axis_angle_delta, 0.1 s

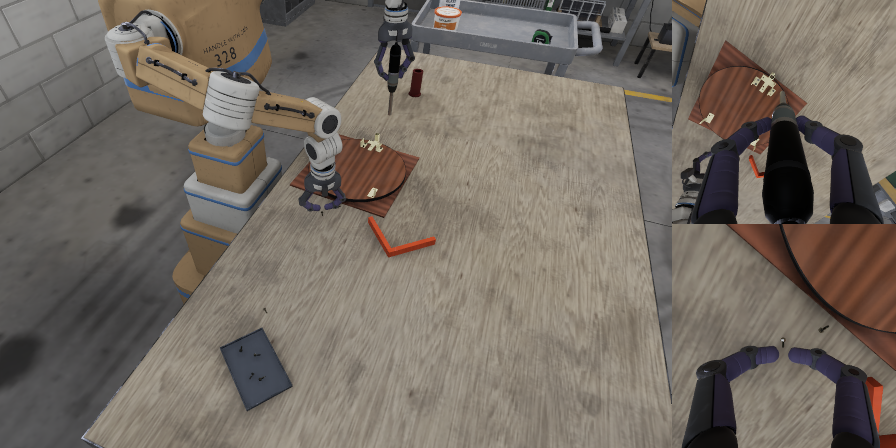R 423 -190 21, -7 12 -99, 86 51 0, 9, tips 0 -13 130, 0 12 130. L 490 172 255, 6 -2 -100, 81 58 4, 24, tips 0 20 146, 0 -20 146. Base. Camera 763 -961 824, -25 65 -71, 93 37 1

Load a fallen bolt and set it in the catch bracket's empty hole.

right position: 0.0 0.0 -1.4; gripper: 0.9; thumb: 0.0 0.0 0.0; index: 0.0 0.0 0.0
left position: 0.0 0.0 0.1; gripper: 0.9; thumb: 0.0 -2.5 -1.1; index: 0.0 3.5 -1.9
